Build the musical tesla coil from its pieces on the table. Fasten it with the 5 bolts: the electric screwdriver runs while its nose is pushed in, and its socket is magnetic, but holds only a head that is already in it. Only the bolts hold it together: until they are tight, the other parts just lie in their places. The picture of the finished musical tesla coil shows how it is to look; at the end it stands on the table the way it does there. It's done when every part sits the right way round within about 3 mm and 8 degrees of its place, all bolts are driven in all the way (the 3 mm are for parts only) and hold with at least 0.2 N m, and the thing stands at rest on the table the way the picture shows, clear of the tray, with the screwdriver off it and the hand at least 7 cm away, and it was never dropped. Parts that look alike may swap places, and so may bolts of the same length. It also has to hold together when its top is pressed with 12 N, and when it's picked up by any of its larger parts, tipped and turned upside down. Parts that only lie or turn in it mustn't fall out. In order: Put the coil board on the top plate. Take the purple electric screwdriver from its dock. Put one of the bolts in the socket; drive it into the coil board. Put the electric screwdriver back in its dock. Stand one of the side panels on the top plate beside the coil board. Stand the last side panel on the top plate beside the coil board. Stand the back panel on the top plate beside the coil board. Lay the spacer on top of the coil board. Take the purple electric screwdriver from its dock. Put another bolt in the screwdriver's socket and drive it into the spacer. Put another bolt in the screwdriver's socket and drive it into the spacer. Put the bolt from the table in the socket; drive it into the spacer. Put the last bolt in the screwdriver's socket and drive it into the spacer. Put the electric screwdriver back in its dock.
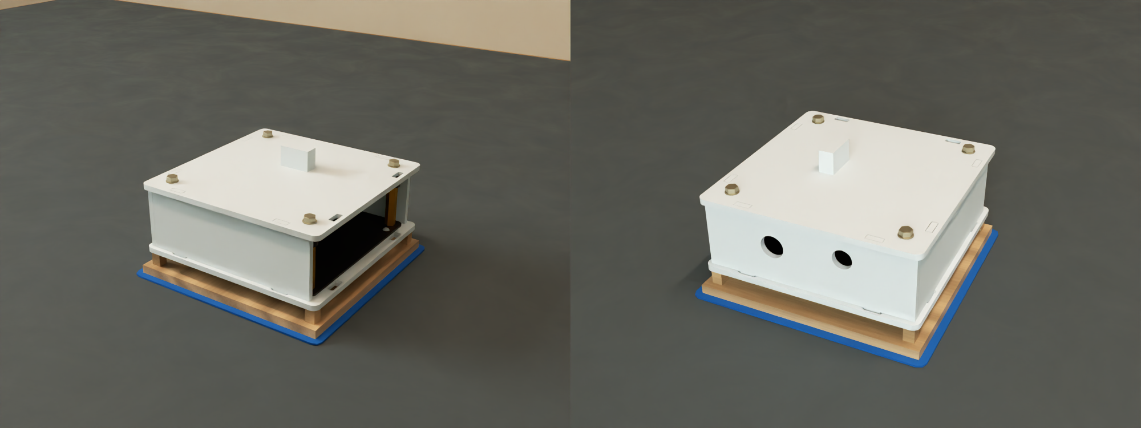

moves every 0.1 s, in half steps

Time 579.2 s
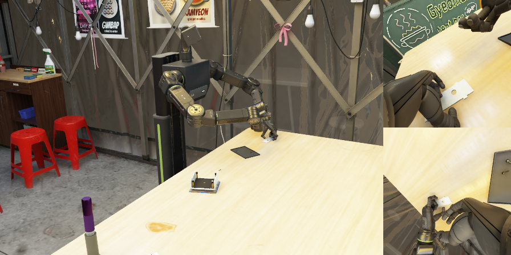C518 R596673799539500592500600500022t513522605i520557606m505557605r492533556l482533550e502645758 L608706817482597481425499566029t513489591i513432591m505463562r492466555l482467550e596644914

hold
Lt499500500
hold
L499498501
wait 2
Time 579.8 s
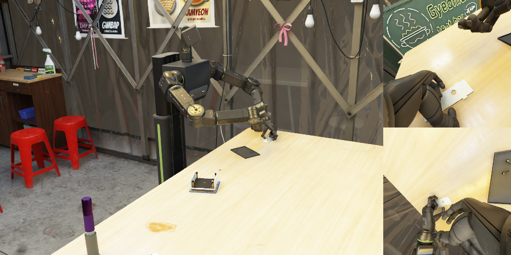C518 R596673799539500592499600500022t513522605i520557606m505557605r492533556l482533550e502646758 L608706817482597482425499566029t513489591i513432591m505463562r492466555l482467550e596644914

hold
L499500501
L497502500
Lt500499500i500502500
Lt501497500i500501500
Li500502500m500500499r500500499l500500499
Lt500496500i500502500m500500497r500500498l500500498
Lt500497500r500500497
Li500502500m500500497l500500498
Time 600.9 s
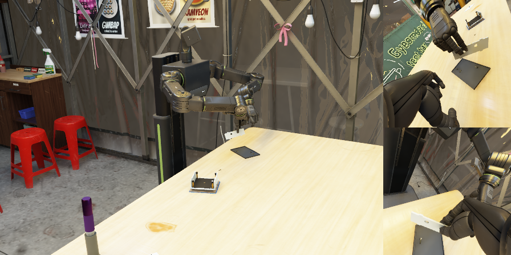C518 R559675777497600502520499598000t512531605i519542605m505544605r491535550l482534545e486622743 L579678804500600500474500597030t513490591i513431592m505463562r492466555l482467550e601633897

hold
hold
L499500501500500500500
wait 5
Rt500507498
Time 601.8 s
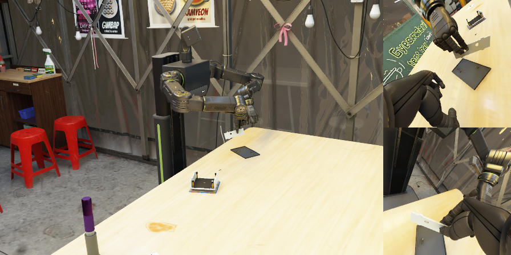C518 R558675777495600501522500598000t512531605i519542605m505544605r491535550l482534545e486622743 L579678803500600500474500596030t513490591i513431592m505463562r492466555l482467550e601633897

hold
hold
Rt501507498
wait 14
Rt502507498
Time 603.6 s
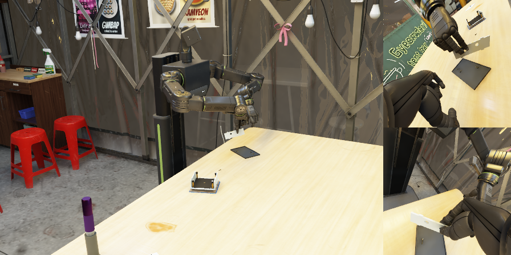C518 R558675777495600501522500598000t511531605i519542605m505544605r491535550l482534545e486622743 L579678803500600500474500596030t513490591i513431592m505463562r492466555l482467550e601633897

hold
hold
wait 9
R499494501 L499492501
R499480501e501480501 L499480501e499480499
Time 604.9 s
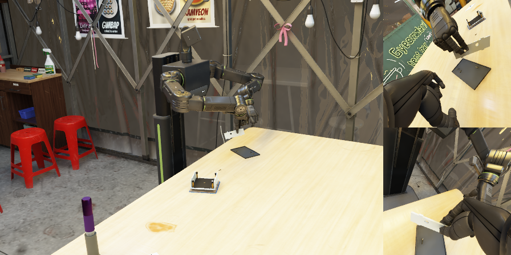C518 R558674777495600501522500598000t512531605i519542605m505544605r491535550l482534545e486621743 L579678803500600500474500596030t513490591i513431592m505463562r492466555l482467550e601633897

R499460501t501507498e501460501 L499460501e499460499
R499444501e501442501 L497444503e499442499
R497436503e501436501 L498436504e499436499
R497438503e501438501 L498438504e499438499
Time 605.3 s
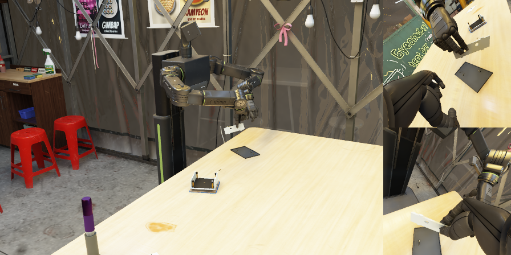C518 R558666777495600501522500598000t512531605i519542605m505544605r491535550l482534545e486614743 L579669803500600500474500596030t513490591i513431592m505463562r492466555l482467550e601626897

R499448501 L500448503
R500468503
L499484501
hold
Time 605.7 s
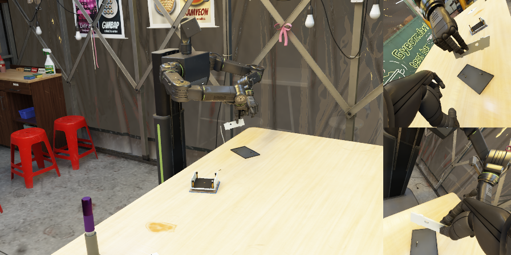C518 R558661777495600501522500598000t512531605i519542605m505544605r491535550l482534545e486608743 L579665804500600500474500596030t513490591i513431592m505463562r492466555l482467550e601620897

R499496501
hold
hold
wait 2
B500498500
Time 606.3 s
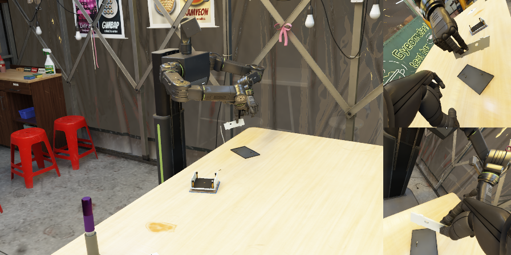C518 R558661777495600501522500598000t512531605i519542605m505544605r491535550l482534545e486608743 L579664803500600500474500596030t513490591i513431592m505463562r492466555l482467550e601620897

B501493500
B503487500
B504481500
R497500497501500499500 B505474500
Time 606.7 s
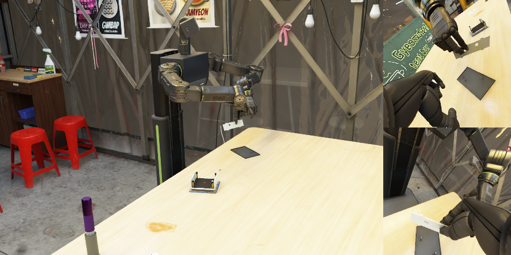C518 R556661771495600501522500598000t512531605i519542605m505544605r491535550l482534545e484608738 L577664798500600499474501596030t513490591i513431592m505463562r492466555l482467550e599620892

B506468500
R496498498 B508463500
B509457500
B509452501
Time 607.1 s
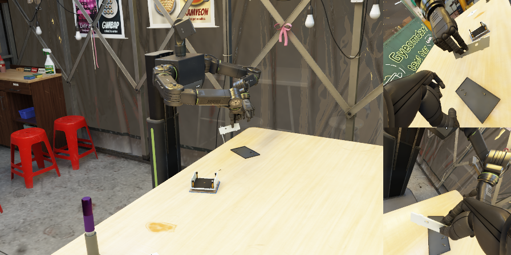C518 R549661755495600502522500598000t512531605i519542605m505544605r491535550l482534545e477608723 L570664782500600499474501596030t513490591i513431592m505463562r492466555l482467550e593620878

B510448501
B511444500
B512440500
B512437500
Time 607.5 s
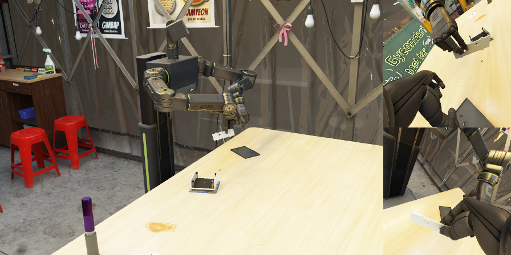C518 R539661732495600502522499598000t512531605i519542605m505544605r491535550l482534545e468608701 L560664759500600499473501596030t513490591i513431592m505463562r492466555l482467550e583620855

B513434500
B513432500
B514431500
B514430500
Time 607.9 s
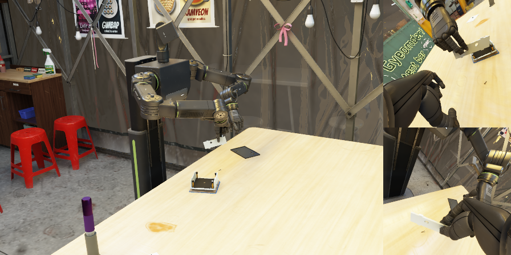C518 R527661705495600502522499598000t512531605i519542605m505544605r491535550l482534545e456608674 L547664731500600500473500596030t513490591i513431592m505463562r492466555l482467550e571620828

B514429501
B514430501
L499498501 B514431500
B513432500
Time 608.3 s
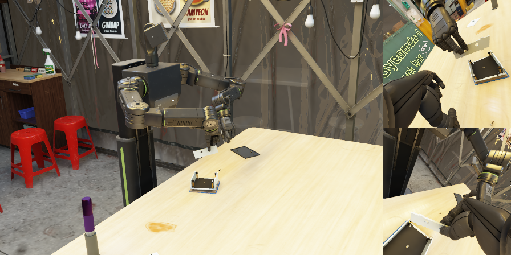C518 R515661676495600502522499598000t512531605i519542605m505544605r491535550l482534545e444608646 L535664703500600500473500596030t513490591i513431592m505463562r492466555l482467550e559620800

B513433500
B513436500
B512439500
B511443501
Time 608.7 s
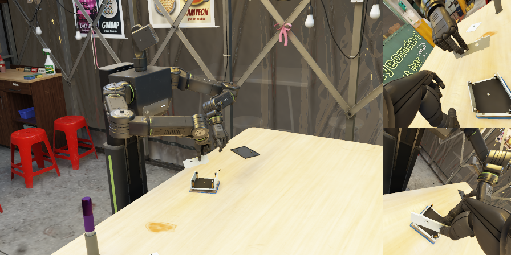C518 R504661651495600502521499598000t512531605i519542605m505544605r491535550l482534545e432608620 L524664678500600500473500596030t513490591i513431592m505463562r492466555l482467550e547620774

B510447501
B510452500
B509456500
B508461500
